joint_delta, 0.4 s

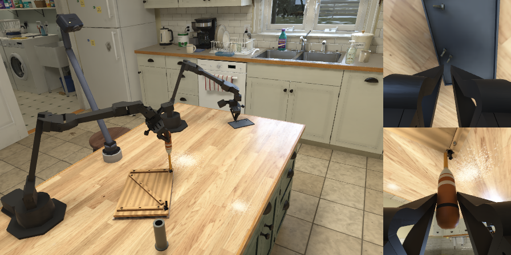R joints 56 22 67 0 60 0, 382 1 212, 28 42 -86, -82 57 0, 31. L joints -29 21 100 -8 60 -169, 414 692 32, -7 10 -99, 58 -80 -12, 11. Camera 1051 -849 784, -48 76 -44, 86 51 -5

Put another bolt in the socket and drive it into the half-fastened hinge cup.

R503497514498490505496 L500513493502495524500
